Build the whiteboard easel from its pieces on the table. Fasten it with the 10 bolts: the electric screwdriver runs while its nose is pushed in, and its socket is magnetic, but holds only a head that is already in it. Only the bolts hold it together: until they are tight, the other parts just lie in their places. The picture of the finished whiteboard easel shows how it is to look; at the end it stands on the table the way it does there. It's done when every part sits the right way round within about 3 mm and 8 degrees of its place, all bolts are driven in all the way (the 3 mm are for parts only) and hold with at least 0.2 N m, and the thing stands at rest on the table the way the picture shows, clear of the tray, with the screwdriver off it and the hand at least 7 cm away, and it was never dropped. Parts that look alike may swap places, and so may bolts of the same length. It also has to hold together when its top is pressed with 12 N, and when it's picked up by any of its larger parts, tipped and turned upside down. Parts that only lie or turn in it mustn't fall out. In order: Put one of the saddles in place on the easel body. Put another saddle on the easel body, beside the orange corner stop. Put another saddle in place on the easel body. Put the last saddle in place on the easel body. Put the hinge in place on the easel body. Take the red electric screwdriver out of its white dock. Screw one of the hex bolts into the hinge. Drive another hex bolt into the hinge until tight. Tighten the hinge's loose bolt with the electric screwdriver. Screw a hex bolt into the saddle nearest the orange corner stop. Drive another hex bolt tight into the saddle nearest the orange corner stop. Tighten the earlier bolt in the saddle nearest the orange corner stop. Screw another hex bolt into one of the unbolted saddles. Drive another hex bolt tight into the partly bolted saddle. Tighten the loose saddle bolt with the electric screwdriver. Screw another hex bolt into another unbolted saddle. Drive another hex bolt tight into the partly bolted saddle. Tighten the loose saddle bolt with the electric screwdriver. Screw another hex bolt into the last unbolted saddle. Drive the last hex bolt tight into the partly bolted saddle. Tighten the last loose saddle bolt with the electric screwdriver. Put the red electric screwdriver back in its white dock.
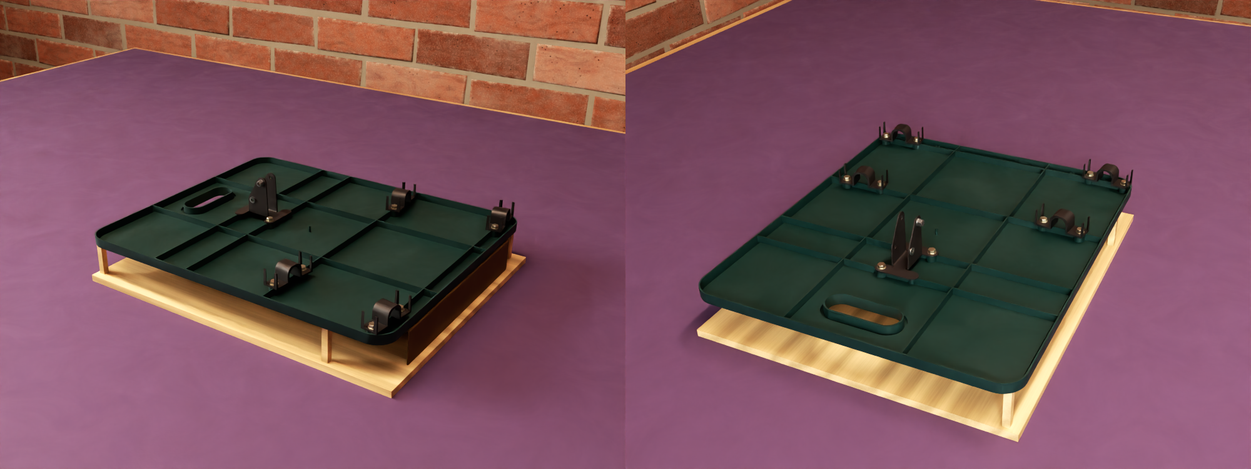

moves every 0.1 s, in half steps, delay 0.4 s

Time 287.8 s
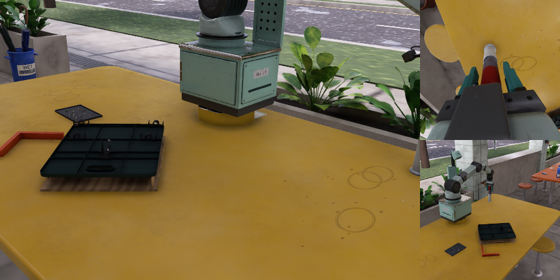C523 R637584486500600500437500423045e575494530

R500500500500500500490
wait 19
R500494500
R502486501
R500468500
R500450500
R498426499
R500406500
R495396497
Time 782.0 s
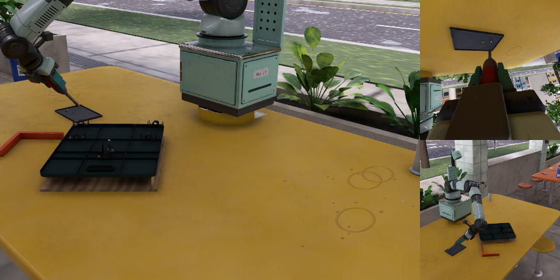C523 R382593568515565575402498521035e435504540

R507508493508490498500
R508506495507494500500
R505506496
R502504497503498499500
R501502498503498499500
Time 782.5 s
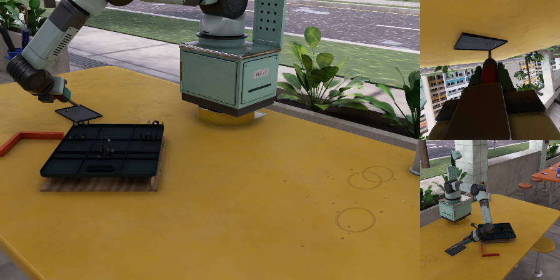C523 R386598564503552586400500504035e441511530

R501502498
hold
hold
hold
hold
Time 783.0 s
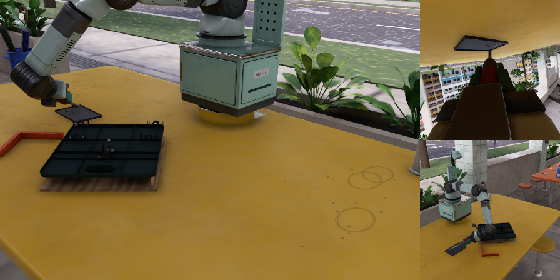C523 R387599563501549587400501501035e442513529

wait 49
R500500507
R501500517
R500502519
R501504514
R501504510
R500502507
R499500506
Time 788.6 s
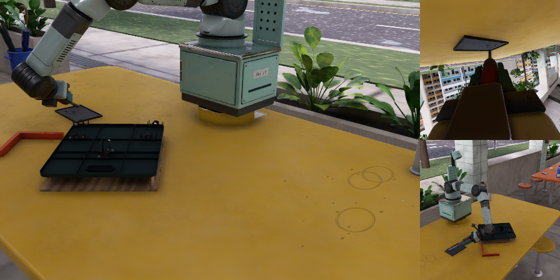C523 R387599565501549587400501501035e441512529

R500500504
R500500504
R501498503
R501498503
R500498504
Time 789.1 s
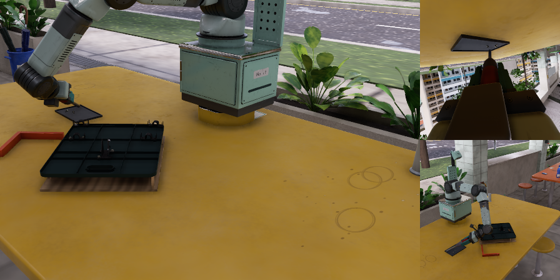C523 R387600568502549587400501501035e441512530

hold
hold
R500500500499494490500
R500500500500486477500
R500500500500482469500
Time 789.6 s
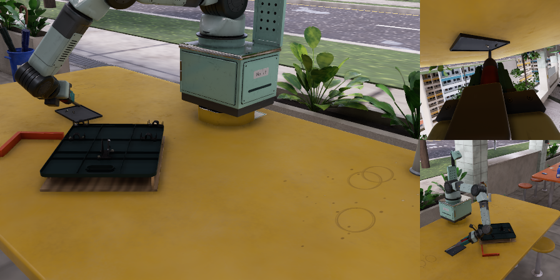C523 R387600569502549587400501501035e441512530

R500498500498482468500
R500498500499482467500
R500500500501482468500
R500500500501482468500
R500498500500484469500
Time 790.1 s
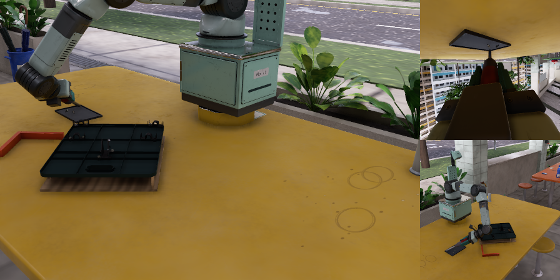C523 R387600569501549587402518492035e440511532

R500498500500494488500
R500498500502508513500
R500498500501516529500
R500498500501518533500
R500498500502518532500
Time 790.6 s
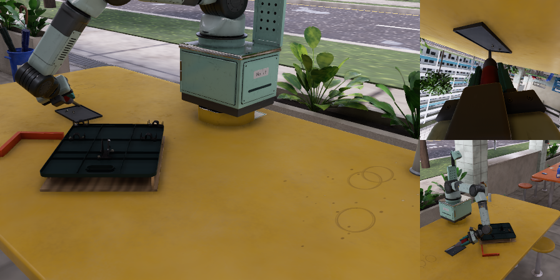C523 R387600569502549587413544477035e438510534

R500500500502518532500
R500500500501518533500
R501498498501518533500
R501498498501518533500
R500500500500518531500
